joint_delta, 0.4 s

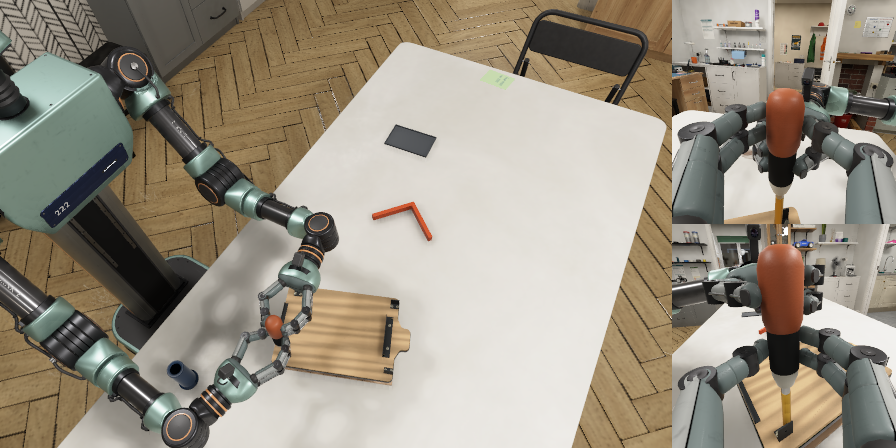R joints 36 5 58 92 -82 2, 646 -50 205, 18 98 -2, 98 -18 3, 22, tips 0 -20 144, 12 19 146, -12 19 146. L joints 38 -5 61 86 -79 9, 645 -37 252, 16 -99 3, -99 -16 -1, 28, tips 0 23 145, 12 -22 146, -12 -22 146. Torso joints 671. Base. Camera 949 -234 1088, -32 46 -83, 86 51 -5

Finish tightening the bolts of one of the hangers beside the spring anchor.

R534501445504464479507t500496500i500504500m500504500 L468494557480533527485t500468484i500526490m500526489 B500500500
